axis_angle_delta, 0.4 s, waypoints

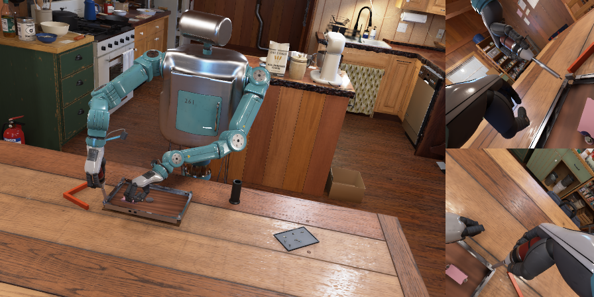R 618 -239 159, -37 -1 -93, 93 -2 -37, 25, tips 15 25 124, 23 65 125, 7 64 125. L 599 -122 75, 36 -21 -91, -78 47 -42, 2, tips 18 -34 106, 18 -60 108, 6 -43 74. Base. Camera 1722 295 911, -89 -9 -44, -16 98 12

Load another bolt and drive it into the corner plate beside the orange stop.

right position: 0.0 0.0 0.0; rotation: 0.23 -0.96 0.18 0.2; gripper: 1.1; thumb: 0.5 3.5 -1.3; index: -0.2 -1.6 -0.6; middle: -0.1 -1.4 -0.6
left position: 0.0 0.0 0.0; gripper: 0.1; thumb: 0.0 0.0 0.0; index: 0.0 0.0 0.0; middle: 0.1 0.0 -0.1
base: 0.0 0.0 0.0
